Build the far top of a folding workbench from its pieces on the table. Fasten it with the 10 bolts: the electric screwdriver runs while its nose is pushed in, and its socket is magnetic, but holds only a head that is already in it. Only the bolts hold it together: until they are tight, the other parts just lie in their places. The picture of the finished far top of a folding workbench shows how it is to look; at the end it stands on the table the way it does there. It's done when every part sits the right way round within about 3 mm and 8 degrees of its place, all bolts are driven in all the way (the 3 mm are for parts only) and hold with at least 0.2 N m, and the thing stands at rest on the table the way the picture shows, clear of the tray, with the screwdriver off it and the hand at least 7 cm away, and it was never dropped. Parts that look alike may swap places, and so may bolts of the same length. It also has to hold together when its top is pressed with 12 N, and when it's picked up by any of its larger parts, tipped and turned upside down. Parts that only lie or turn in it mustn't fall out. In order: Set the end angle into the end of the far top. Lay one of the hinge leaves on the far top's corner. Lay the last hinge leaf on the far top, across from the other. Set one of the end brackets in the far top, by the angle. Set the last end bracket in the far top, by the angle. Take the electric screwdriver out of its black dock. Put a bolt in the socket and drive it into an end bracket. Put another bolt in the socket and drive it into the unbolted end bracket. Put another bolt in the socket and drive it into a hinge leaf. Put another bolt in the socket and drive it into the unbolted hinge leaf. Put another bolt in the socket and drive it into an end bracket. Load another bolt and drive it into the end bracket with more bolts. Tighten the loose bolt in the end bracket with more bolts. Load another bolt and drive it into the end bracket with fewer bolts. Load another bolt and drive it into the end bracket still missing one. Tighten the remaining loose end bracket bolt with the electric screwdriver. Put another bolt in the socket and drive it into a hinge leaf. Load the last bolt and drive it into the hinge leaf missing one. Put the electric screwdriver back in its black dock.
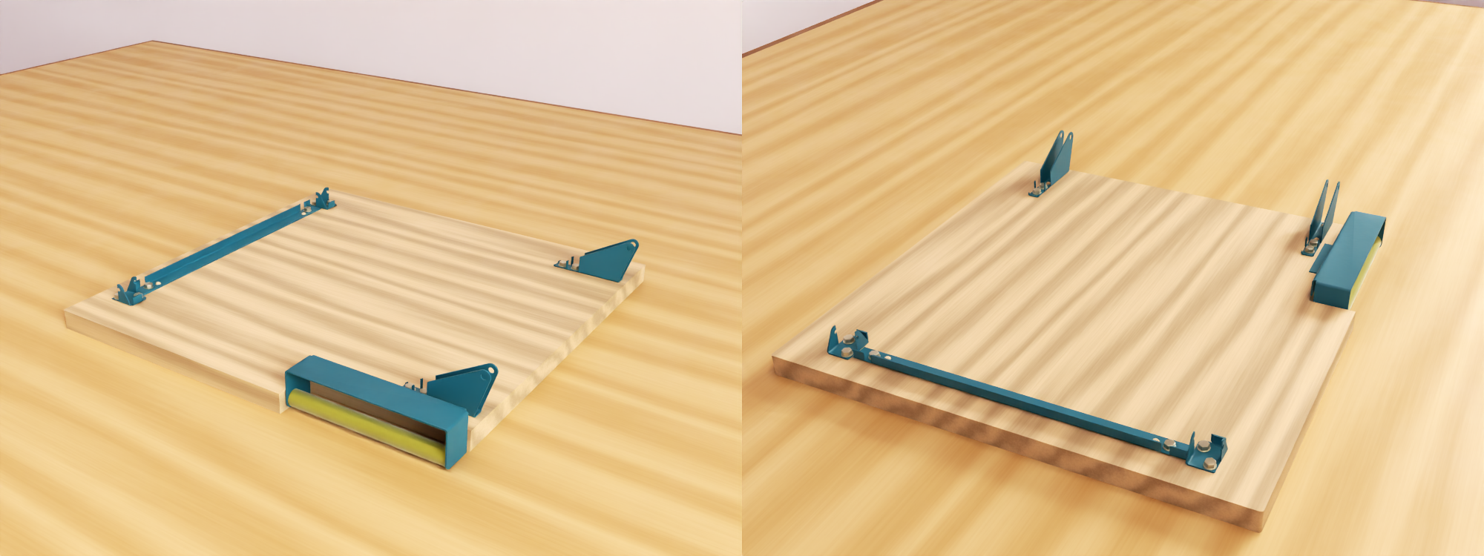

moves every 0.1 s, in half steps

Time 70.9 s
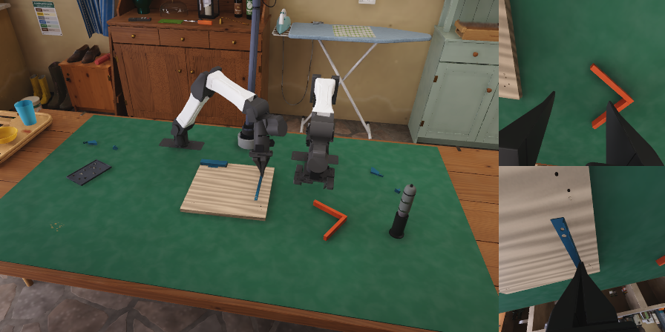C535 R515710535503585448598487483000 L554701508500600502598500482075

R524552509
R511552504
R502544500
R500530500
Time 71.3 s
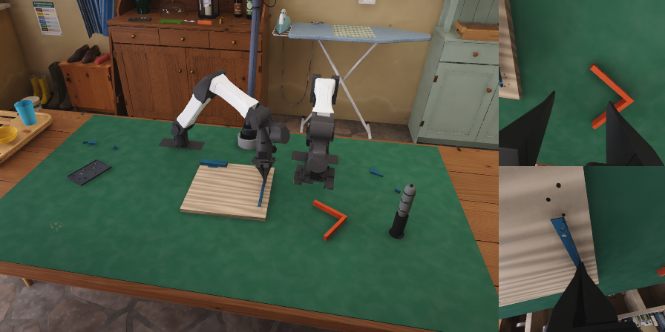C535 R517717536503585448598486484000 L554701508500600502598500482075

hold
hold
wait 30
R500506500
hold
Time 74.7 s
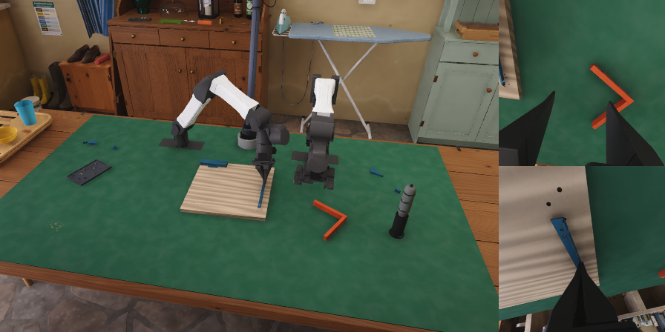C535 R518718536504585448598486484000 L554701508500600502598500482075

R500506498
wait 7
R502504500498500498500
R507502505497500497500
R508502507499500496500
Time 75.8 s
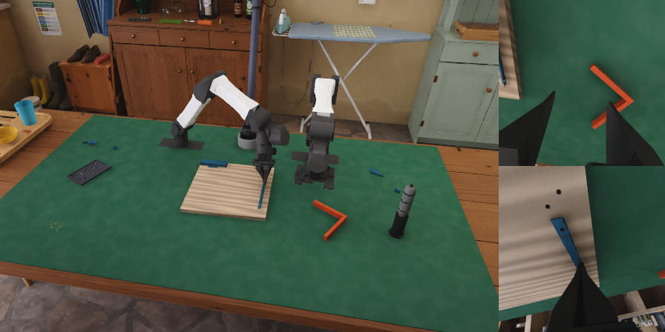C535 R518719536504585448598486484000 L554701508500600502598500482075

R506504507
R503512505
R504514507502500500500
R506516507
R508516508
R512514508502498498500
R516514507
R515516503502496498500
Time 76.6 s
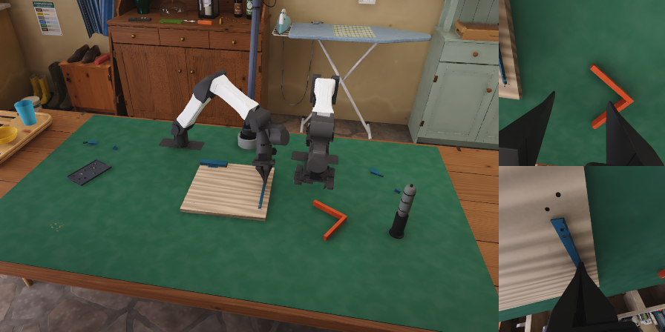C535 R518719536504585447598485484000 L554701508500600502598500482075

R512518497
R509518496
R515516503501500496500
R519518512503500497500
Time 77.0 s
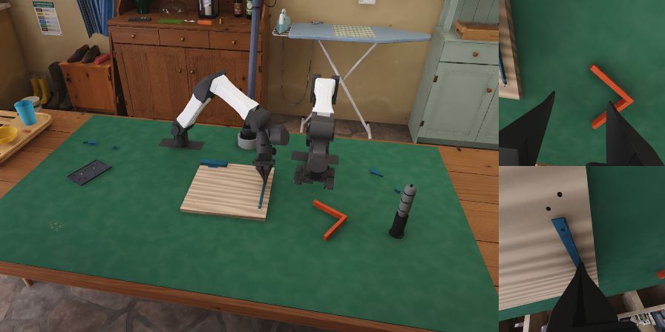C535 R518719536505585447598485485000 L554701508500600502598500482075

R517520513506502501500
R518520517508502507500
R518520515506498511500
R517520511505496515500
